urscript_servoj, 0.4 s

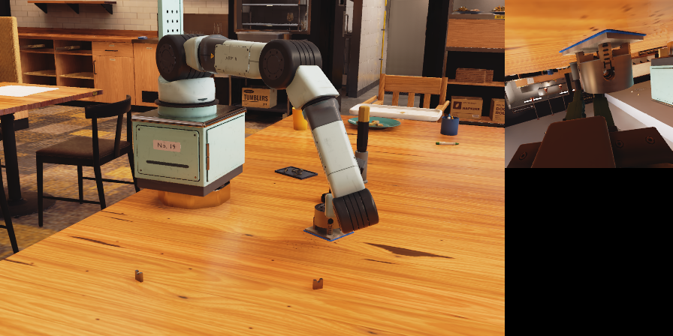R joints 26 83 -3 67 -135 -100 -161, 432 -90 75, -31 92 -26, -95 -32 0, 17. Camera 705 -1314 498, -36 89 -27, 93 38 1
servoj([0.4513, 1.4403, -0.0598, 1.1611, -2.3556, -1.7370, -2.8023])
rq_move(208)

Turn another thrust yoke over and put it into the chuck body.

servoj([0.4653, 1.3887, -0.0676, 1.1999, -2.3681, -1.7560, -2.8055])
rq_move(177)
